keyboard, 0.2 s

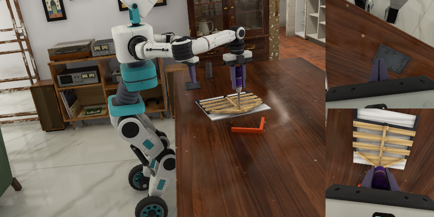R 309 519 1469, 0 100 -1, 98 0 20, 35. L 123 613 1932, 8 100 5, -52 0 85, 2. Base. Camera 663, -5 37 93, 99 13 0

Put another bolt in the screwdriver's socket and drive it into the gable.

R> x35 L> d13 r5 s2 i1 e20 l4 x2
